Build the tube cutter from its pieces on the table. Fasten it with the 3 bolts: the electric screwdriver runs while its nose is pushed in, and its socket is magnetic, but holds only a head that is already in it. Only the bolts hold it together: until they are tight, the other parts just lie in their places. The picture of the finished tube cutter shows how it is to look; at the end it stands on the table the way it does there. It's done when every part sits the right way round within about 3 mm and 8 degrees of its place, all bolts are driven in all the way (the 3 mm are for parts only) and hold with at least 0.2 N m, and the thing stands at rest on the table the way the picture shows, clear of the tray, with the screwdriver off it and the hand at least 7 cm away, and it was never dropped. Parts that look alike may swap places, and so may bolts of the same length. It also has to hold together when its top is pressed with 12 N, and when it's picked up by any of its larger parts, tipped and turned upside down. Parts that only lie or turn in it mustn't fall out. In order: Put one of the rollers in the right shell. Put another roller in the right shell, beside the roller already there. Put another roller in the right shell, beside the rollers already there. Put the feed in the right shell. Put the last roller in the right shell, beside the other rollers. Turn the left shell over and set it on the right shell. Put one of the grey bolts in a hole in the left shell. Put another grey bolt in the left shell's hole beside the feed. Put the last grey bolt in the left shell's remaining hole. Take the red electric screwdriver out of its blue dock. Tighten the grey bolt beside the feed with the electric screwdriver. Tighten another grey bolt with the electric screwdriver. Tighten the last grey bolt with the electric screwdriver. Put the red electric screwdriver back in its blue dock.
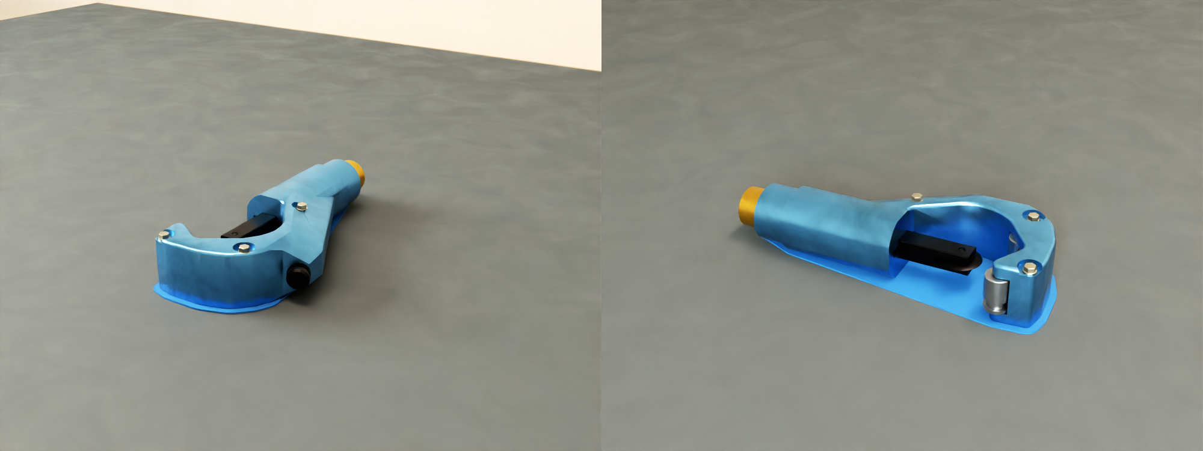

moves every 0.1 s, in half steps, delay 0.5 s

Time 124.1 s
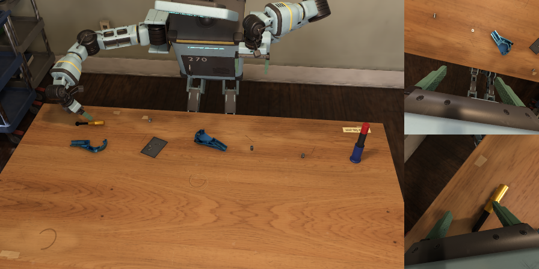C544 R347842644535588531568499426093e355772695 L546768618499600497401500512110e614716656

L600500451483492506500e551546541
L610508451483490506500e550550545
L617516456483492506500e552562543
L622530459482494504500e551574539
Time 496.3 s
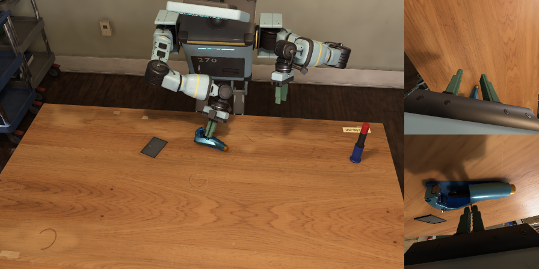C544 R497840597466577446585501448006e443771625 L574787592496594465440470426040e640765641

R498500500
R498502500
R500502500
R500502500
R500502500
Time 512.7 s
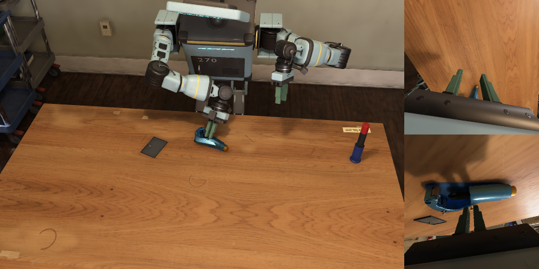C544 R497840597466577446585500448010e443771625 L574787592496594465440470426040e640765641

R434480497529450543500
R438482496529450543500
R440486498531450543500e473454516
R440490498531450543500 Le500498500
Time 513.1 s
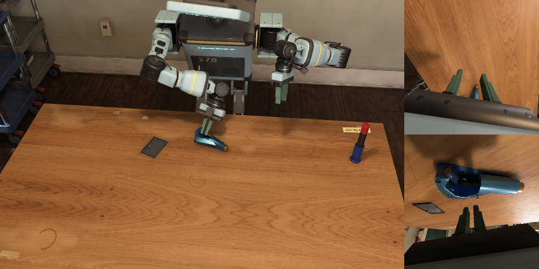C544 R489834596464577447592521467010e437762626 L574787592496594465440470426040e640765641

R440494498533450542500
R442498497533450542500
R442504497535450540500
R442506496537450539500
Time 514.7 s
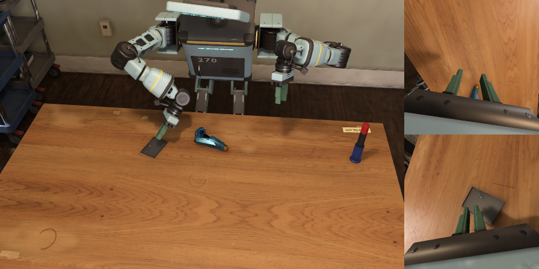C544 R436839594445572459463523590010e406757638 L574787592497594465440470426040e640765641

R498514502500500500500
R500504498
hold
hold
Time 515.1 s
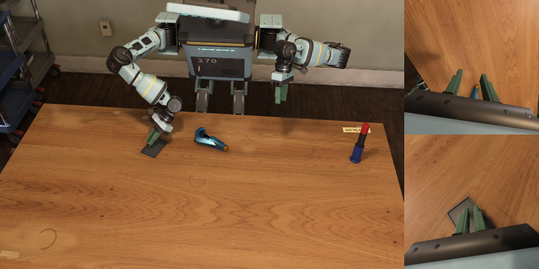C544 R428846593442571460444500583010e402762640 L574786592496594465440470426040e640765641

hold
hold
hold
hold
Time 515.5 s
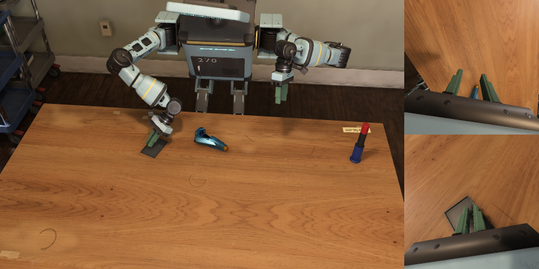C544 R428848593442571460444500583010e402764640 L574787592496594465440470426040e640765641

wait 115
R500502500
R500504500
R500506500
R500508500
R500508500
R500506500e495514503
R500506500
R498506502e493518504
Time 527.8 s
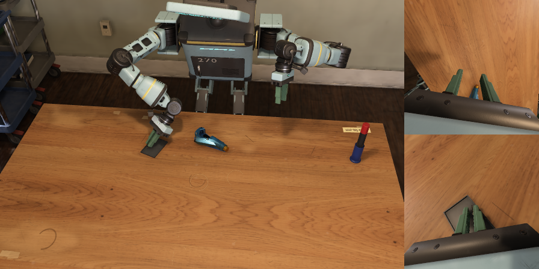C544 R428848593442571460444500583010e402765640 L574787592496594465440470426040e640765641

R500500500e500500500 L500500500e500500500
hold
hold
hold
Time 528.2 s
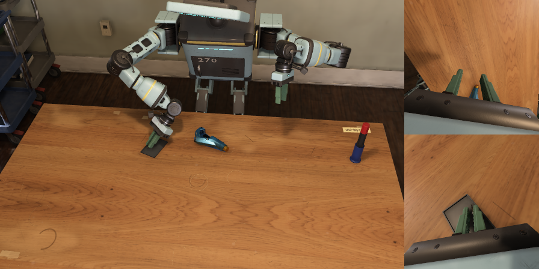C544 R428850593442571460444500583010e402766640 L574787592496594465440470426040e640765641

hold
hold
R500500500500500500490
hold
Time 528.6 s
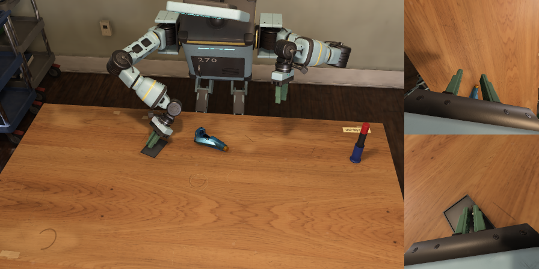C544 R428850593442571460444500583010e401767640 L574787592497594465440470426040e641765642

hold
hold
hold
hold
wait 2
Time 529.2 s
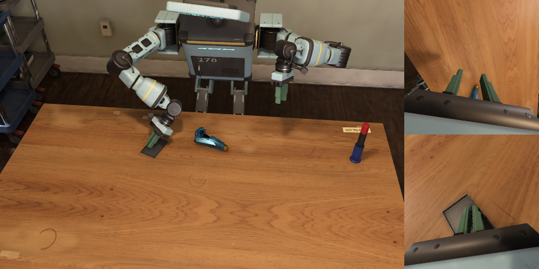C544 R428850593442571460444500583006e401767640 L574787592496594465440470426040e641765642

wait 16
R500496500
R500486500
R511478506500500492500
R533474512500502480500
R555474521501508463500
R573476530503512444500
R584480532507514433500
R586484533510516431500
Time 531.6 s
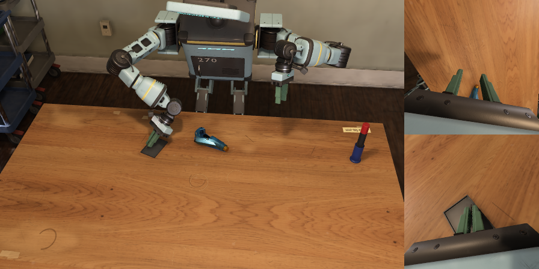C544 R429847594444572460444501583006e400765641 L574787592496594465440470426040e641765642

R586486533513518432500e466512532
R584486532517518433500
R584486532521518432500
R584486532527518433500
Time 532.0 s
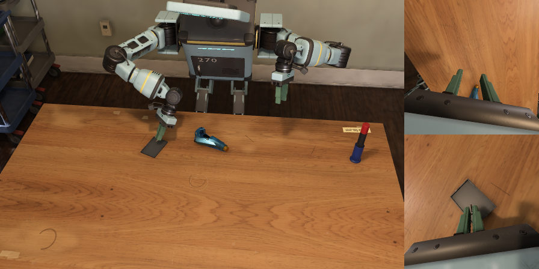C544 R444842600472589465455519587006e393764647 L574787592496594465440470426040e641765642

R586486533530518437500e485532517
R591484535532518438500
R584490532532514447500
R571502528526510458500
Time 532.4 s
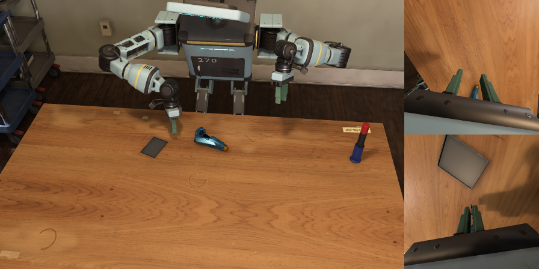C544 R462838607515596477479525594006e387768653 L574787592496594465440470426040e640765641

R549510519517506474500
R523518512508502488500
R507516505
Re502496498
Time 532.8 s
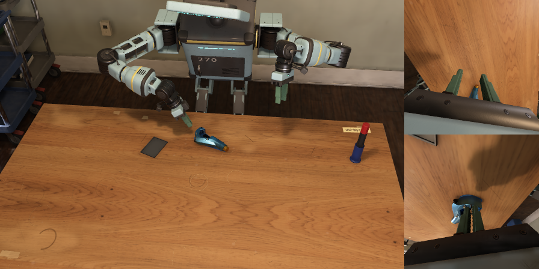C544 R481835614554584494499507600006e386776655 L574787592496594465440470426040e641764642

R500504500
hold
hold
hold
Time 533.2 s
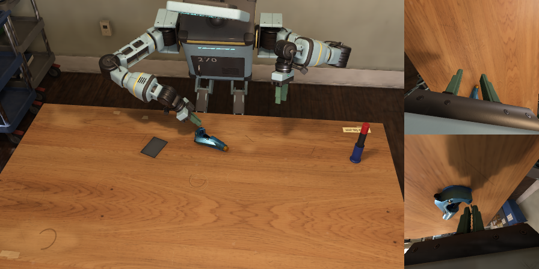C544 R488838617564577499502499600006e387781655 L574787592496594465440470426040e641764642

hold
hold
hold
hold
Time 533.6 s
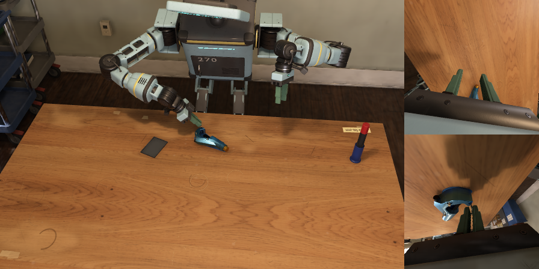C544 R488838617564577499502500600006e387781654 L574787592496594465440470426040e641764642

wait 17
R502502500
R502506502
R502508502
hold
R500502500
hold
hold
hold
R498500500
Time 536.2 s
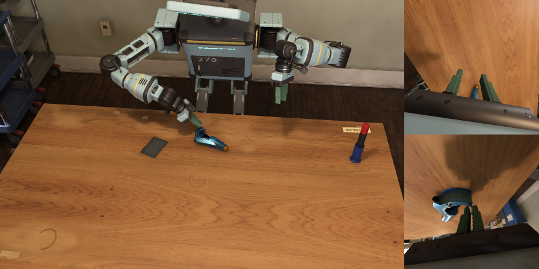C544 R488840617564577499502500600006e387781654 L574787592496594465440470426040e641764642

hold
R500502498
R502502498
R502502500
R500500502
hold
R498502500
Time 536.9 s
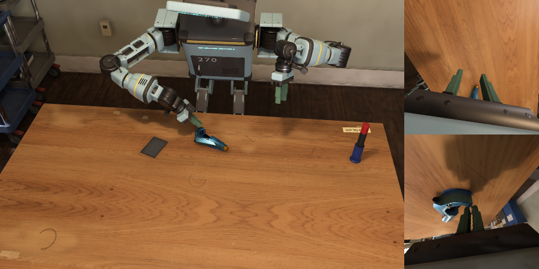C544 R488840617564577499502500600006e387782654 L574787592496594465440470426040e641764642

hold
R500504500
hold
R502502500
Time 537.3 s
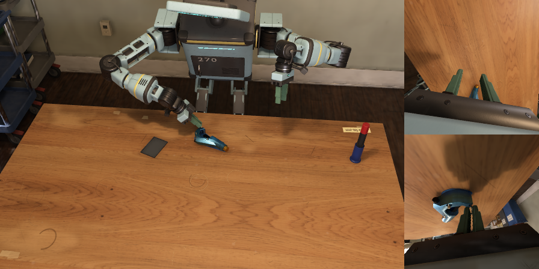C544 R488840617564577499502500600006e387782654 L574787592496594465440470426040e641764642

R502502500
hold
R500502500
R500504500
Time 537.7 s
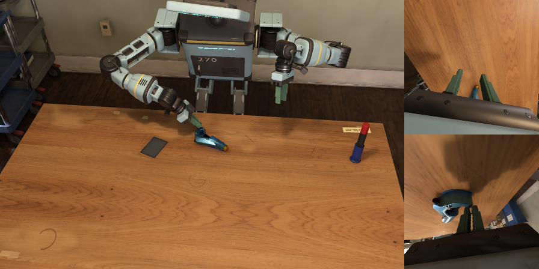C544 R488841617564577499502500600006e387782654 L574787592496594465440470426040e641764642

hold
hold
hold
hold
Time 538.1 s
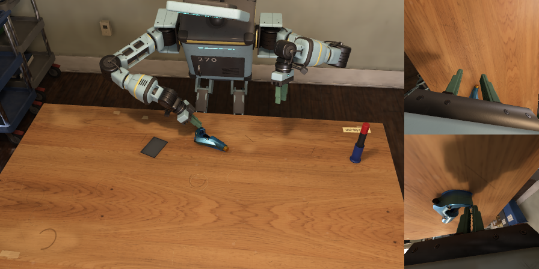C544 R488841617564577499502500600006e387782654 L574787592496594465440470426040e641764642

hold
hold
R500500500500500500514
R500500500500500500504
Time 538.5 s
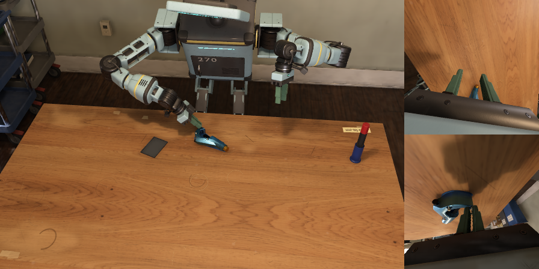C544 R488841617564577499502500600006e387782654 L574787592496594465440470426040e641764642

hold
hold
hold
hold
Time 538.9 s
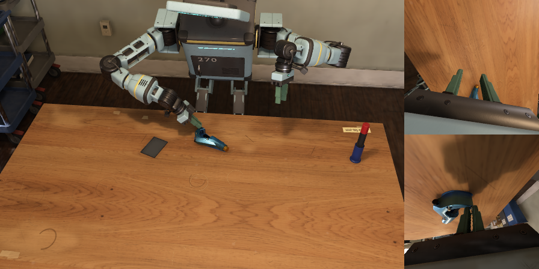C544 R488841617564577499502500600013e387782654 L574787592496594465440470426040e641764642

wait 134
R500498500 L502500500500500500512
R500492500 L510500498500504498500
R498482500500500500530 L521502494501512496500
R485468499497502505500 L543504489504524491500
R471454496496504509500 L562504485505536487500
R452444495495504515500 L581504479507550484500
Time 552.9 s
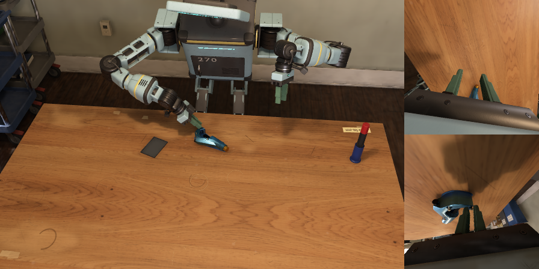C544 R488841617564577499502500600010e387782654 L574787592496594465440470426040e641764642

R436442495492506520500 L595504475508562480500
R427442492490508522500 L596504472508568480500
R425442493491508524500e476448533 L592506473508570480500
R423442493491508526500 L593508475511572482500e507500515
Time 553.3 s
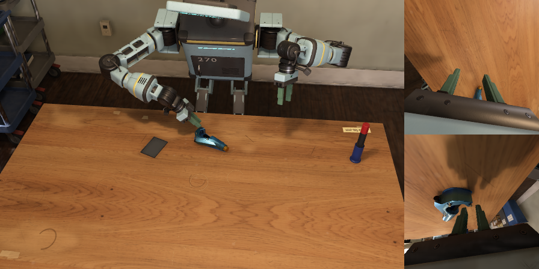C544 R486836617562578497503501600034e385778656 L581787590497595467429475434052e644765646

R421438494490510529500e483458536 L595506476511574482500
R421436492488510529500 L593504475509576484500
R417444494492510530500 L593512475511576485500
R418436490490510529500 L592506473510576488500
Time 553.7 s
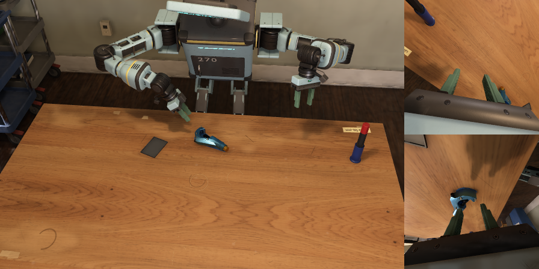C544 R474825616551585490507507599040e380771662 L599788585497597474407488467052e647766652

R421438492490508529500 L593506475510574488500
R423440493491508526500 L595506475510572490500
R425442493493508524500e493476526 L594506473511568492500e477482466
R433450491492508520500 L587508474509560494500
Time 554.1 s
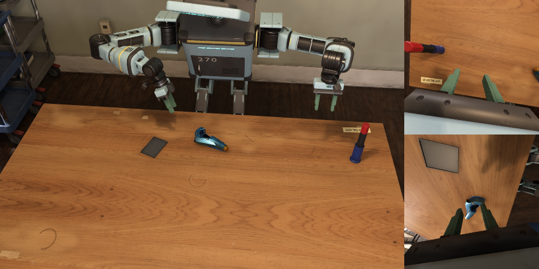C544 R454810614529593479512519597040e375759672 L622790579497599485404502528052e648767653

R445460493493506516500 L575508477505548497500e472476465
R460472496496504511500e498492513 L554510483504532497500
R475480497498502509500 L529512490501516496500e487494484
R485492499e500504500 L511512496501506496500
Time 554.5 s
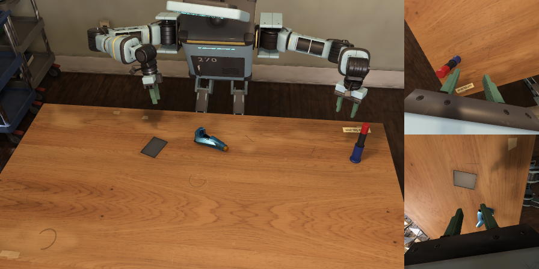C544 R437796613508595470514528595040e373755678 L643791574498600495434503575052e644765647

L503500495e500492500
Re502508498
Le500494502
R500502502e502506498
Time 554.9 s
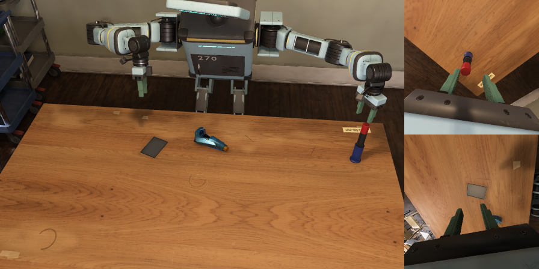C544 R426789612497594467515533593040e372752682 L657794570499600501460499592052e639763640

Le500494502
Re500508498
hold
hold
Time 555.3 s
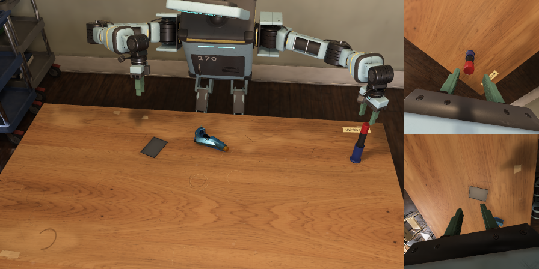C544 R425788612496594466514534593040e372752682 L658795570500600501461500592052e639763640

hold
hold
hold
hold
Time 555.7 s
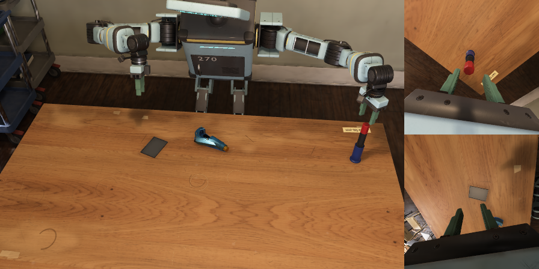C544 R425786611496594465514535593040e372752682 L658794569500600500461500592052e639762640

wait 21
L502504498
L503510493
L505526493e500502498
L505546495500498500500
L504564497
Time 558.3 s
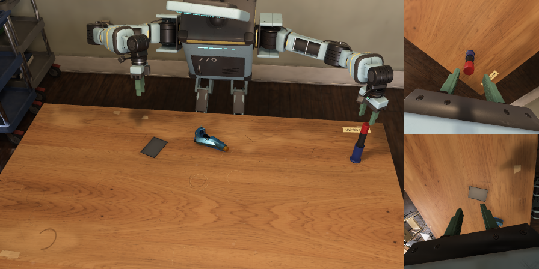C544 R425787612496594466514534593040e372752682 L658794570500600500461500592052e639763640

L500578498
L498572500
L500558502
L500542500
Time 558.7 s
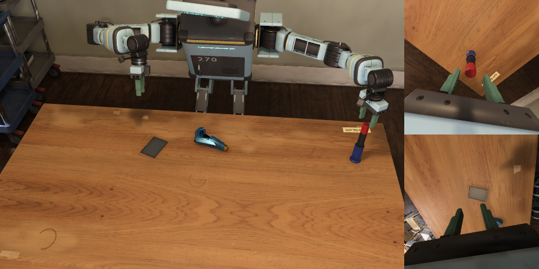C544 R425787611496594466514534593040e372752682 L659800568500600500460500592052e639764640

L500528498
L500514498
hold
hold
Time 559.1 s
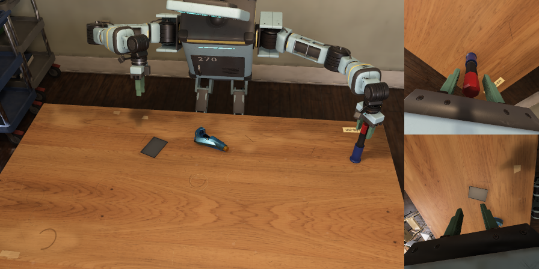C544 R425787612496594466514534593040e372752682 L659815568500600500460500592052e641770642

L500500500500500500460
L500500500500500500460
L500500500500500500460
L500500502500500500463
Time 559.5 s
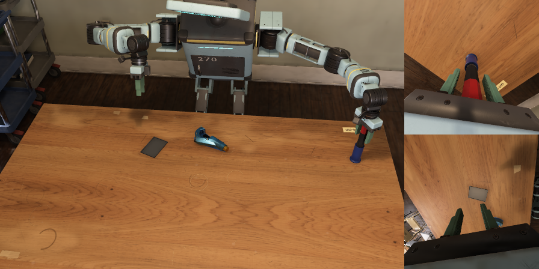C544 R425787612496594466514534593040e372752682 L659819568500600500460500592052e641772642

hold
hold
hold
hold
hold
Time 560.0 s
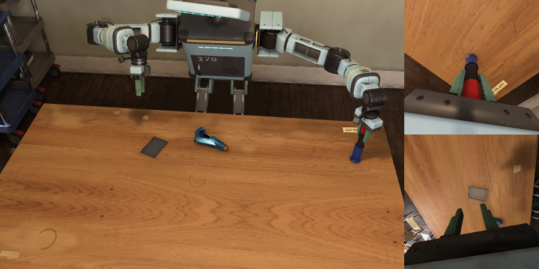C544 R425787612496594466514534593040e372752682 L659819568500600500460500592027e641772642

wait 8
L500492502
L500482502
L500458500
L498438498
L498418500
L500404502
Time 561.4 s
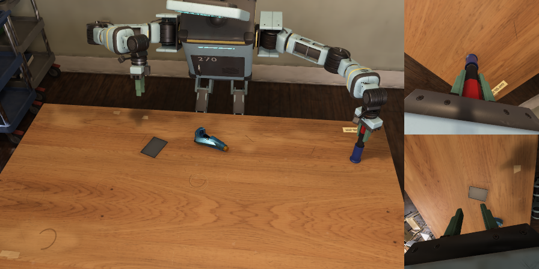C544 R425787611496594466514534593040e372752682 L659819568500600500460500592027e641772643

L500398500
L493396497
L472406493
L447418490e476458484
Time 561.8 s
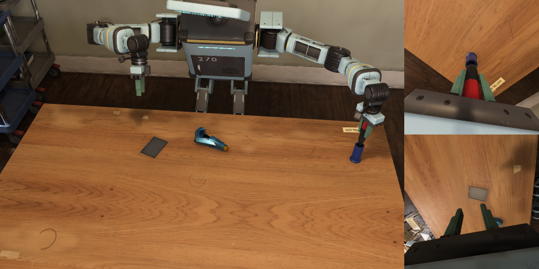C544 R425787611496594466514534593040e372752682 L659809568500600500460500592027e640767641

L424446487
L407476486e495490497
L399498484
L399506484e493498495
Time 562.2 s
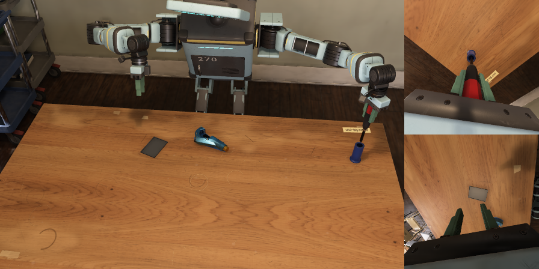C544 R425787611496594466514534593040e372752682 L658787568500600500460500592027e635758636

L397512484e488494490
L395510485e483490487
L395510485
L397506484
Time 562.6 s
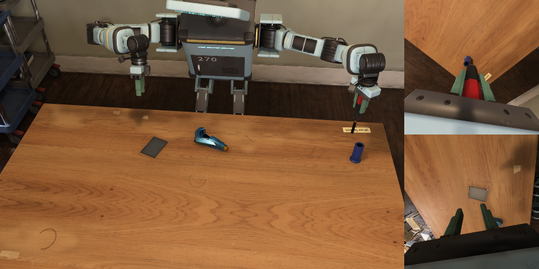C544 R425787611496594466514534593040e372751682 L640777565501600500460500592027e633755635

L397510484
L397508484e461496471
Re500504498 L397508486
L396510489
